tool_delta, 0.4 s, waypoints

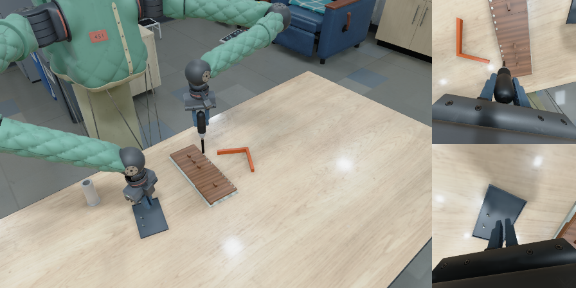R -252 880 725, 10 99 4, 50 -8 86, 7. L -74 743 999, 0 100 -1, -99 0 -14, 32. Base. Camera 1693, -2 65 76, 100 2 0

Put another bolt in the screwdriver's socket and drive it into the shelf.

R501469515509510463501 L500500499500500500468 B500500500
